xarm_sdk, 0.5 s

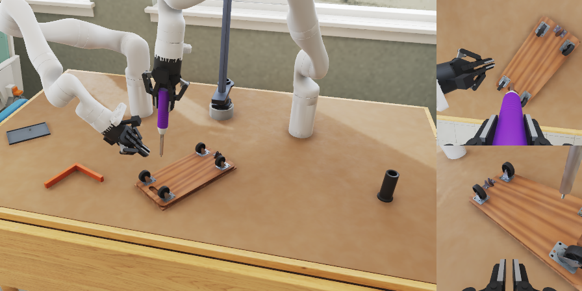R 416 -180 80, -22 63 -75, 98 13 -17, 8. L 464 -72 300, 6 -15 -99, 0 99 -15, 35. Camera 1430 303 868, -80 -18 -57, -22 98 0
right.set_servo_cartesian([416.5, -179.7, 80.4, -166.9, -39.7, 89.3])
right.set_gripper_position(79)
left.set_servo_cartesian([463.6, -72.2, 300.3, -171.2, 3.4, -179.6])
left.set_gripper_position(350)

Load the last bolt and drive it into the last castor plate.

right.set_servo_cartesian([388.0, -291.5, 77.9, -161.2, -27.2, 73.2])
right.set_gripper_position(89)
left.set_servo_cartesian([485.3, -116.8, 242.5, -177.3, 1.7, -179.8])
left.set_gripper_position(252)
